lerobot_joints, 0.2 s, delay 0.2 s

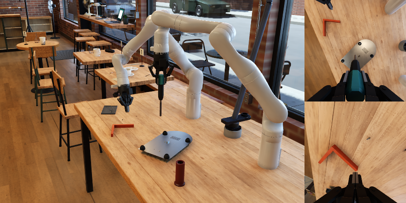R joints -11 40 26 101 -44 64 -3, 488 -421 863, 4 42 -91, -89 -39 -22, 0. L joints 37 39 -33 44 20 101 49, 429 -88 1127, 0 0 -100, -95 30 0, 27. Camera 1146 1254 1576, -42 -84 -35, -90 44 0
{"right_j1.pos": -11.2, "right_j2.pos": 40.0, "right_j3.pos": 26.2, "right_j4.pos": 100.6, "right_j5.pos": -43.7, "right_j6.pos": 64.1, "right_j7.pos": -3.2, "right_grip.pos": 0, "left_j1.pos": 36.6, "left_j2.pos": 39.2, "left_j3.pos": -32.6, "left_j4.pos": 43.9, "left_j5.pos": 20.4, "left_j6.pos": 101.0, "left_j7.pos": 48.6, "left_grip.pos": 32}

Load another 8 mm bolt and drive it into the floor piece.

{"right_j1.pos": -10.8, "right_j2.pos": 40.1, "right_j3.pos": 27.0, "right_j4.pos": 101.1, "right_j5.pos": -44.4, "right_j6.pos": 63.2, "right_j7.pos": -5.6, "right_grip.pos": 18, "left_j1.pos": 36.6, "left_j2.pos": 39.2, "left_j3.pos": -32.6, "left_j4.pos": 43.7, "left_j5.pos": 20.4, "left_j6.pos": 101.2, "left_j7.pos": 48.6, "left_grip.pos": 20}
